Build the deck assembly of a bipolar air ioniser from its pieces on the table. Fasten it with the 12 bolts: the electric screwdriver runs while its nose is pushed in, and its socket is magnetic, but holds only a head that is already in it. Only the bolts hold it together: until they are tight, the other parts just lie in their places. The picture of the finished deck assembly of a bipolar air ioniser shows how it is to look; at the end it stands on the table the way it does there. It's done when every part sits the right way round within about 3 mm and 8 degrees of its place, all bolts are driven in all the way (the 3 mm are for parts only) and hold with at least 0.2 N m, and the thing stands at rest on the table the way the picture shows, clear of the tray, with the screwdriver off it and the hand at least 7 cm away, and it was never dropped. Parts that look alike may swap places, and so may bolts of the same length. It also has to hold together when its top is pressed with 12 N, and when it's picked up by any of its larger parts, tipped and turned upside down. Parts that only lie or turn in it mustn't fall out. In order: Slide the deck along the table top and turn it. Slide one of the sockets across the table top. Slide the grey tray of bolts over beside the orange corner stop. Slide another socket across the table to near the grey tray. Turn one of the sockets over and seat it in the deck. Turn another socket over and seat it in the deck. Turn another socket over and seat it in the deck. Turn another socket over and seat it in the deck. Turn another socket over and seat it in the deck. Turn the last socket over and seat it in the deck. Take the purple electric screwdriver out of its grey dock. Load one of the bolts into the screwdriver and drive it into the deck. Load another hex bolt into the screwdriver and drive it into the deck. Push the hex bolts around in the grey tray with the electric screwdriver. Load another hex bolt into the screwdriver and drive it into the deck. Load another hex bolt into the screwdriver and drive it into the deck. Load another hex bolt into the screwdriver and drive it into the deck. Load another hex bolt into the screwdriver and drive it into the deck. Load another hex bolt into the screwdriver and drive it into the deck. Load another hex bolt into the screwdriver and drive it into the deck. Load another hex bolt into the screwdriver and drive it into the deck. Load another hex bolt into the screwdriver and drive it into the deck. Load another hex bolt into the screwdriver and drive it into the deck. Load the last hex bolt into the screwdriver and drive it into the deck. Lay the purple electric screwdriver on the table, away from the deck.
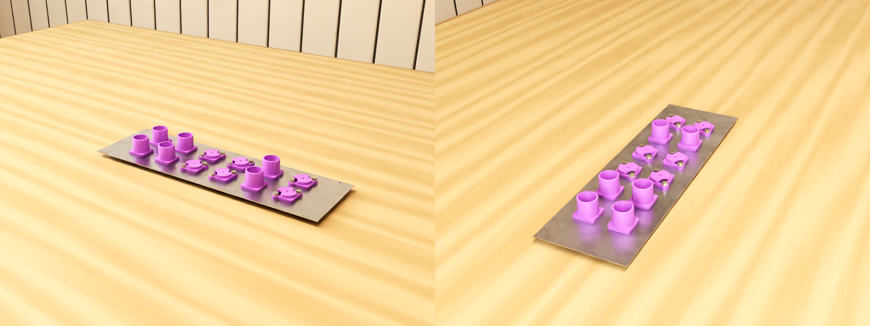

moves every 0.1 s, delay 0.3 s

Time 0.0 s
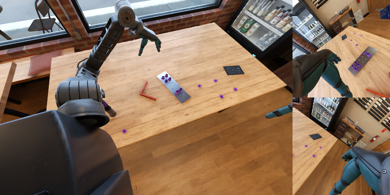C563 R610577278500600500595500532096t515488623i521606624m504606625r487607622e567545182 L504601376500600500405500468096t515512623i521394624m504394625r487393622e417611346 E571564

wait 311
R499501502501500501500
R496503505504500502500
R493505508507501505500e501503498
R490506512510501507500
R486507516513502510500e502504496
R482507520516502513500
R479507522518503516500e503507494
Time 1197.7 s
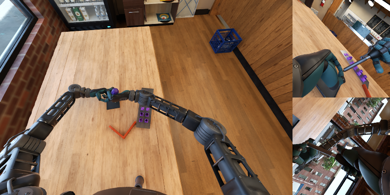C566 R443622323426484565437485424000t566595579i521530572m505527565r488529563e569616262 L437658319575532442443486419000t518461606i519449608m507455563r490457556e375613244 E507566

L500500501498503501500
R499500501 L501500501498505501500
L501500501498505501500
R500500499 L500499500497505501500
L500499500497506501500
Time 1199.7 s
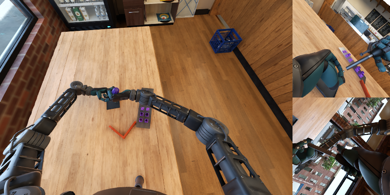C565 R445620322426484566436485425000t566595579i521530572m505527565r488529563e571615262 L438659319567530432435481427000t517461606i519449608m507455563r490457556e378614250 E507566

hold
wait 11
Li502506495
hold
Li500506495
Lt501495497i498503498
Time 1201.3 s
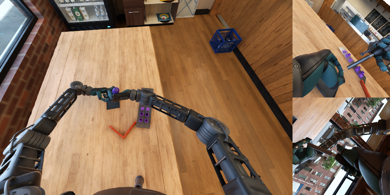C565 R445620323426484566436485425000t566595579i521530572m505527565r488529563e571615262 L438659319567530432435481427000t517461606i520449608m507455563r490457556e378614250 E507566

Li499504498
hold
hold
hold
hold
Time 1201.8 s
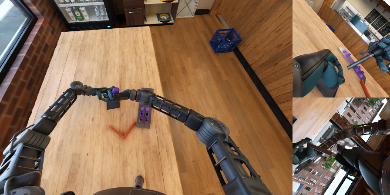C565 R445620323426484566436485425000t566595579i521530572m505527565r488529563e571615262 L438659319567530432435481427000t517460606i520450607m507455563r490457556e378614250 E507566

hold
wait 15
R500500500 L500501500500499499500
R499503500 L500501500500497497500
R498506499 L499501499500495495500
R498506499 L499501499500494495500
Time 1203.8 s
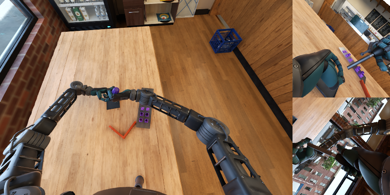C565 R445620323426484566436485425000t566595579i521530572m505527565r488529563e571615262 L438659319568529433435481426000t517460606i520450607m507455563r490457556e378614250 E507566

R499503500 L499500499500494496500
R499501501
L500500501500499499500
hold
hold
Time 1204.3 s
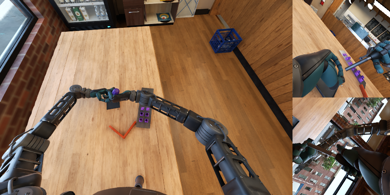C565 R445623322426484566436485425000t566595579i521530572m505527565r488529563e570616262 L438659319575524439440485421000t517460606i520450607m507455563r490457556e377616246 E507566

R500499500
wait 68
L499500500501500500500
R500496501 L492498501502502501500t501497498i500502498m500500502r500500502
R500491501 L485495502505504502500t500502500i499496500m500501507r500502506
R502482501498500494500 L489494502509508504500t501506501i499491501m500500508r500503507
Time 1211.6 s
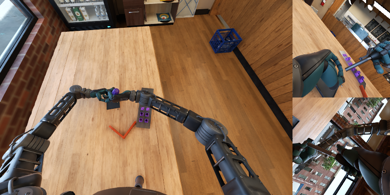C565 R445623322426484566436485425000t566595579i521530572m505527565r488529563e570616261 L438659319575524439441486421000t517460606i520450607m507455563r490457556e378616246 E507566

R505476500496501489500 L498496499513513506500i499491501r500501506
R521484503495501487500 L507497499516515507500i498494501m499500505r500500505
R537497505494501488500 L509498498516516507500i499498500e500493511
R546507506495501489500 L508498497516515507500
R546511506496501490500 L507497498516515507500
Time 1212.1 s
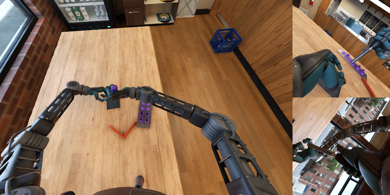C565 R449615323426496567434490426000t566595579i521530572m505527565r488529563e579605267 L434657319561542433428495431002t518465607i519441608m506456572r490459564e378613250 E507566

R546511506496501490500 L507497498516515507500
R546511506496501490500 L508497498516515507500
R546510507496501490500 L508498497516515507500
R544510507495501491500e523470493 L508499496516515507500
R541509507495501491500 L508500495516514507500
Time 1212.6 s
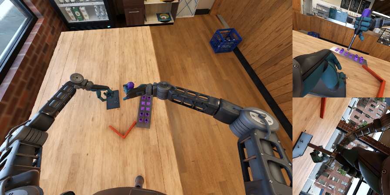C565 R474620326429515568431497428000t566595579i521530572m505527565r488529563e598589265 L438657318535569437411502454003t518466607i518440608m506456574r490459566e378610254 E507566

R536509507496501492500 L509502495517514506500
R522505504498500495500 L510505494518513505500
R508501502 L511509493519511504500
R500500500 L511516492520510504500
L512522491520509503500
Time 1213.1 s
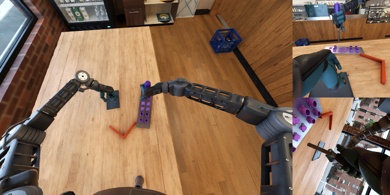C566 R496627330432529568430501429000t566595579i521530572m505527565r488529563e610580263 L444660317511589456402502479003t518466607i518440608m506456574r490459566e378609255 E507566

L512524492518508502500
L510522493515507502500
L505513496510504501500
L501504499
hold
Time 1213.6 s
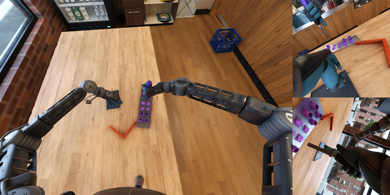C566 R494626324432529568430502429000t566595579i521530572m505527565r488529563e608578257 L447669308501599488400500496003t518466607i518440608m506456574r490459566e373608243 E507566

hold
hold
hold
hold
hold
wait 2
